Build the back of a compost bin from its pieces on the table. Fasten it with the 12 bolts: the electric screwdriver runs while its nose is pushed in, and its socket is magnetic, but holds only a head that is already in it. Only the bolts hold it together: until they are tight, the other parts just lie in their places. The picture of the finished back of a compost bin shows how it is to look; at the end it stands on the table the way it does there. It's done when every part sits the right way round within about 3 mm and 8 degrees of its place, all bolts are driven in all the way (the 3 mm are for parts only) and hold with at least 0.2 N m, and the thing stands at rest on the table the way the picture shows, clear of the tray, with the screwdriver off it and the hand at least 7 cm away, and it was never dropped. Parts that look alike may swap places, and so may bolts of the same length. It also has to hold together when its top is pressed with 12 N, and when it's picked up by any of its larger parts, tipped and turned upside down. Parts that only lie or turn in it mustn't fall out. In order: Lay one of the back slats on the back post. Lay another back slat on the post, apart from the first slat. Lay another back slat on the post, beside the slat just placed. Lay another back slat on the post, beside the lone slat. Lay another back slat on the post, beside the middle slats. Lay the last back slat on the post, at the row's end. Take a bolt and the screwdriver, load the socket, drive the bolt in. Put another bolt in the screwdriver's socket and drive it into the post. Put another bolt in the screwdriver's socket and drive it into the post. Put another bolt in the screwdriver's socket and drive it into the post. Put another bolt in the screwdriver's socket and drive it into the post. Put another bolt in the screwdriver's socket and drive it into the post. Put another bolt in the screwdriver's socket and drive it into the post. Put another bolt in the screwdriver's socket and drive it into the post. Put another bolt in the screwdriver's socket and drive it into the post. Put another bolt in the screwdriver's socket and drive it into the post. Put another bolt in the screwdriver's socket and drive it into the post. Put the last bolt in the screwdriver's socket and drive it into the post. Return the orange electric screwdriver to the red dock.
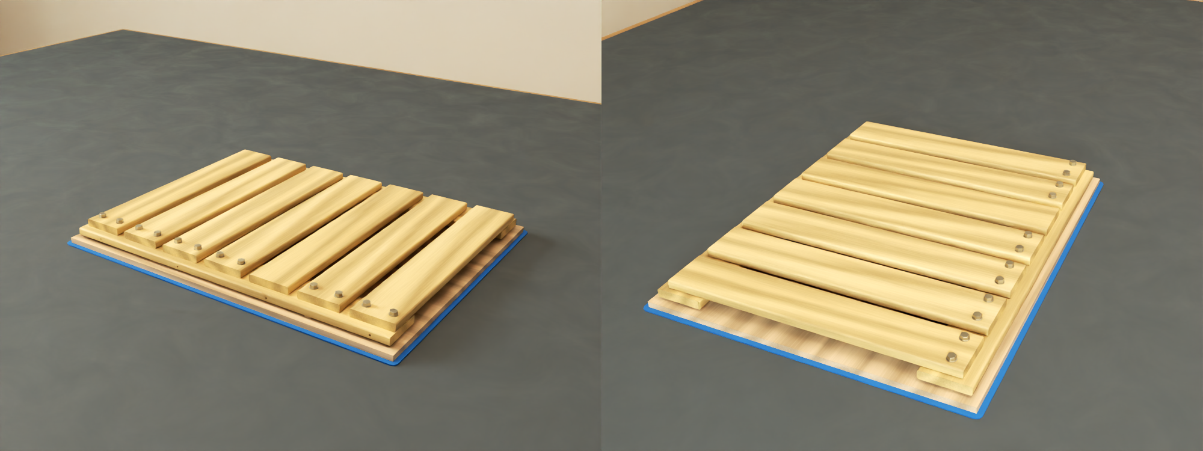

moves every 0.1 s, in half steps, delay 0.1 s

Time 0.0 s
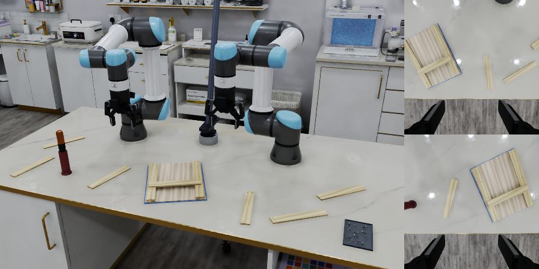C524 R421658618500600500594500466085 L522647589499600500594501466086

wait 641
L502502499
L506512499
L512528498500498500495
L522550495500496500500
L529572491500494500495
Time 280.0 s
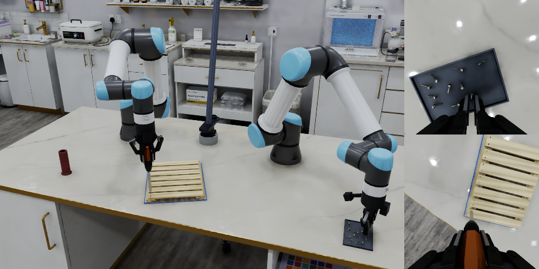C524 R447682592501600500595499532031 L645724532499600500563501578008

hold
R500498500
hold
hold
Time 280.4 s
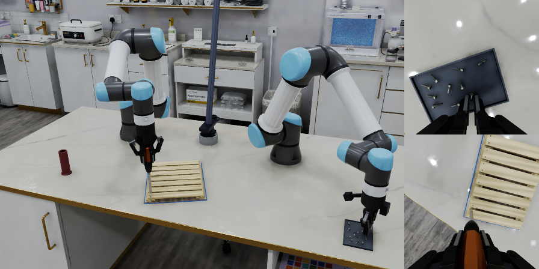C524 R447683592501600500595500532031 L645724532499600499563501578008

hold
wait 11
R500500500 L501500502
R500502500 L502500503
R500506500 L502500503
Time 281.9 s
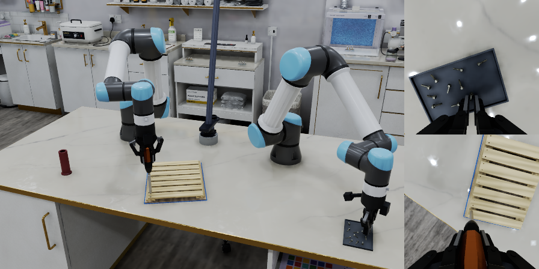C524 R447683592501600500595500532031 L645724533499600499563501578008

R500512500 L500500504
R500514500 L497500504
R498512501 L497500502
R499512503
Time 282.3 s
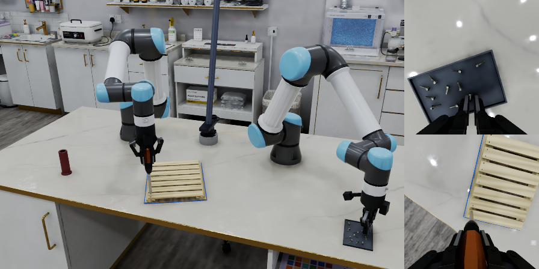C524 R447684592501600500595499532031 L645724533499600499563501578008

L498502501
R501512502
L500502500500500500492
R500512500
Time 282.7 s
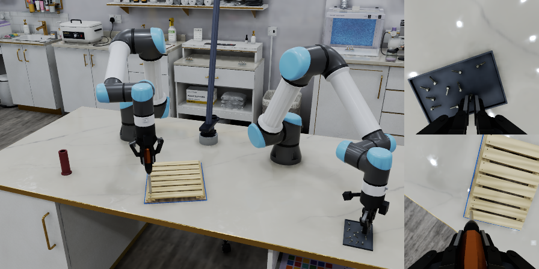C524 R447684592500600500595500532031 L645724533500600499563501578006

hold
hold
hold
hold
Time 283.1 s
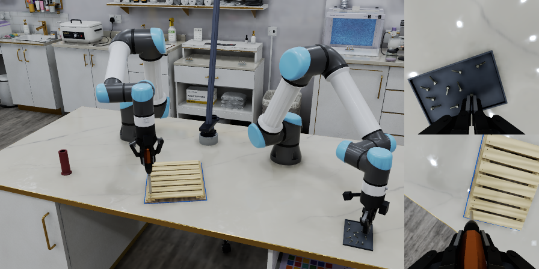C524 R447684592500600500595500532031 L645724533499600499563501578002

hold
hold
hold
hold
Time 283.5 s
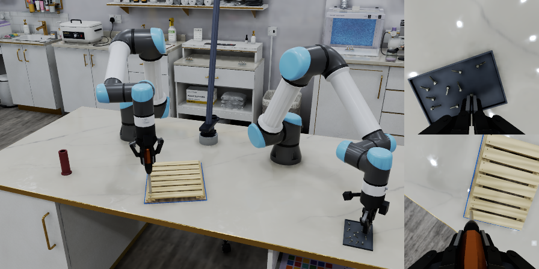C524 R447685592500600500595500532031 L645724533499600499563501578002

L500498500
L500488500
R498510501 L498472501
L490460503502500503500
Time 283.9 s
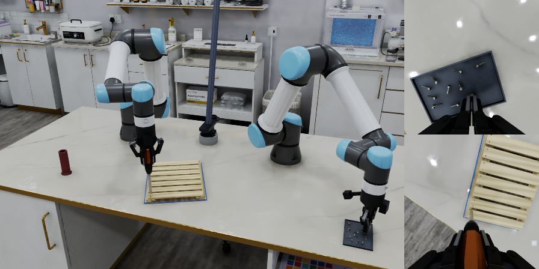C524 R447685592501600500595500532031 L645721533500600499563501578002

L478456510507502508500
L457462522510506515500
L436472533515510524500
R501510502 L420484542522512531500
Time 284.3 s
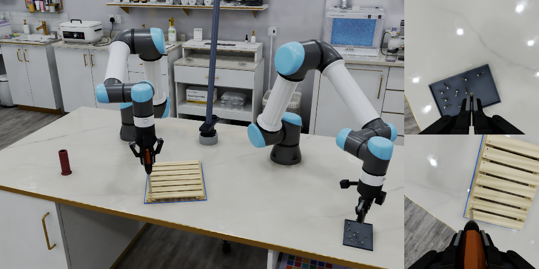C524 R447685592501600500595499532031 L635713538489599506566502575002

L410492548524512535500
L405496551525512537500
L405494551526510538500
L405494551526508538500
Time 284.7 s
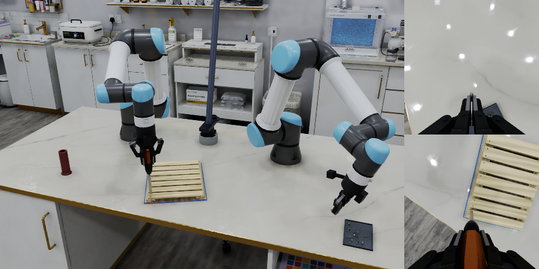C524 R447685592500600500595500532031 L615711549466591525571507570002

R500512500 L405492551525506537500
L405492551527504536500
L405490548528502535500
L405492548528502535500
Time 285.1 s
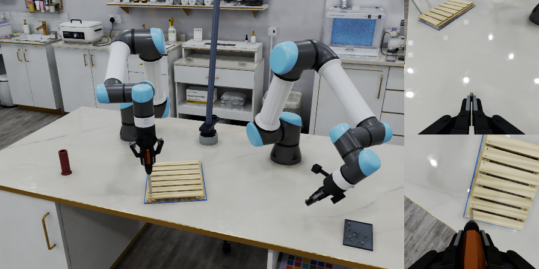C524 R447685592500600500595500532031 L594709560446573542571512570002

L406494550527500533500
L406492550528498530500
L405490548528496530500
L405488551529494527500
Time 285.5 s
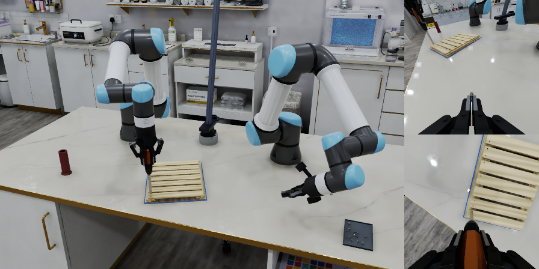C524 R447685592500600500595500532031 L573707570432550554568513572002

L406488550528494526500
L405488551530494525500
L406488550531492524500
R499512503 L409490546530490520500
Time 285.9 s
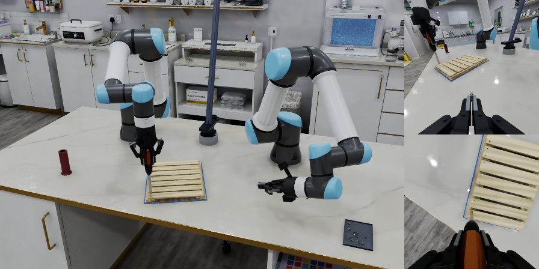C524 R447685592500600500595500532031 L553704581423525559562508578002

L411494542528490517500
L421498539523490512500
L435500536517492509500
L456502527510496506500
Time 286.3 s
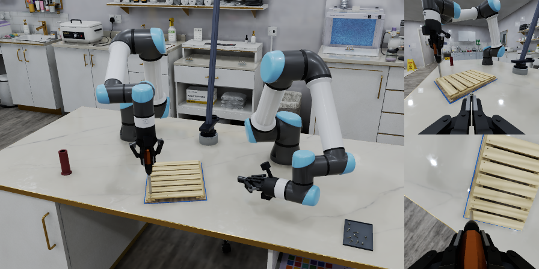C524 R447685592500600500595500532031 L536703590418507557557501582002

L472502520
L487502510
hold
R501512502
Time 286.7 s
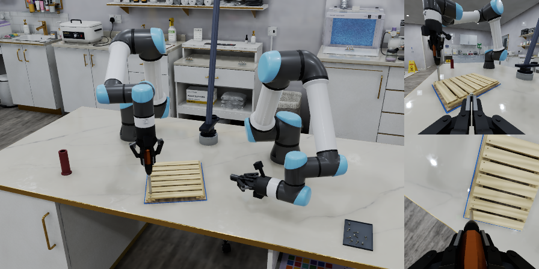C524 R447685592500600500595500532031 L532704592418505556556500583002

hold
R500512500
hold
hold
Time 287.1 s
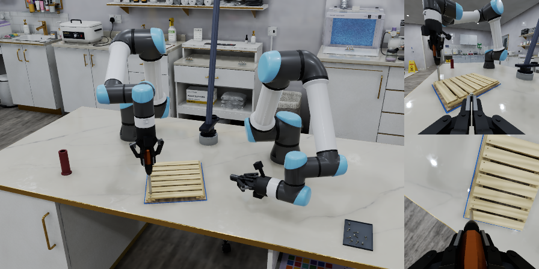C524 R447686592500600500595500532031 L532704592418505556556500583002

R499514503
hold
hold
R500514500501502502500
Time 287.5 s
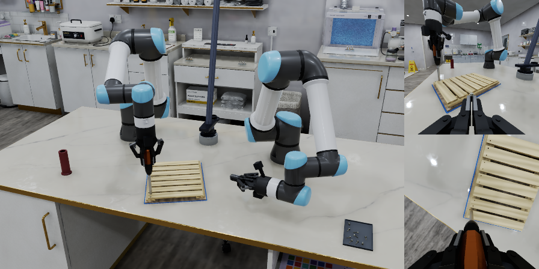C524 R447686592500600500594500533031 L532704592418505556556500583002

hold
hold
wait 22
R499512503
R499506503
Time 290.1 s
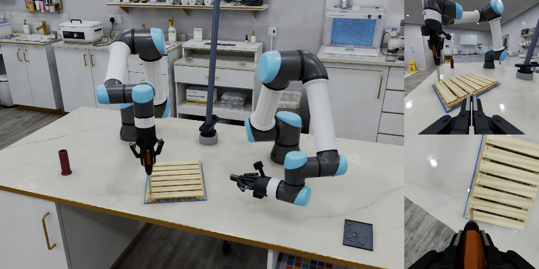C524 R447686592500600500595500532031 L532704592418505556556500583002

R501494502
R503480501
R516470500
R532456500
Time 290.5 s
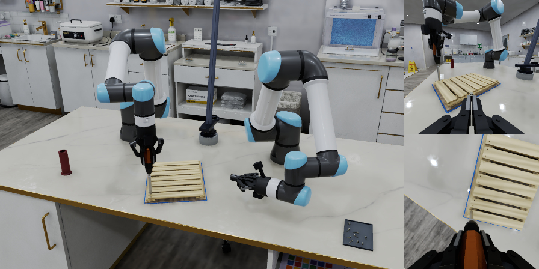C524 R448683593500600500595500532031 L532704592418505556556500583002

R556456501
R578460500
R590464501
R595466502
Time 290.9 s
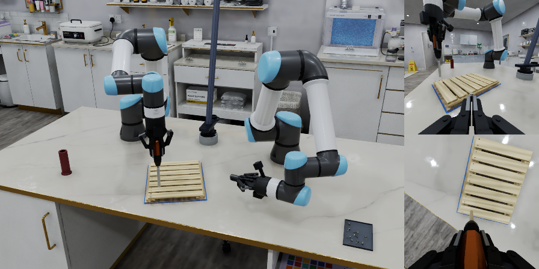C524 R462674593499600500595501532031 L532704592418505556557500583002

R599468502
R596470499
R593470499
R594468500
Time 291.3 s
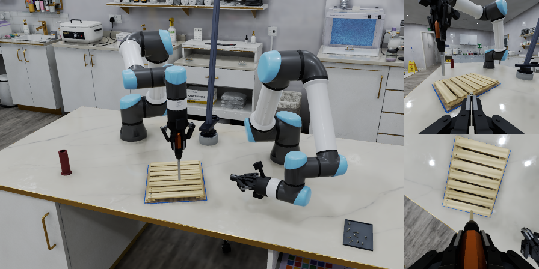C524 R483667593499600500595501532031 L532704592418505556557500583002

R597466501
R595468498
R598468498
R596470499
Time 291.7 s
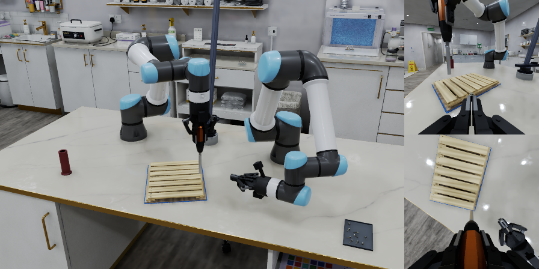C524 R504660593499600500595501532031 L532704592418505556556500583002

R591476500
R584486499
R571498500
R552506499
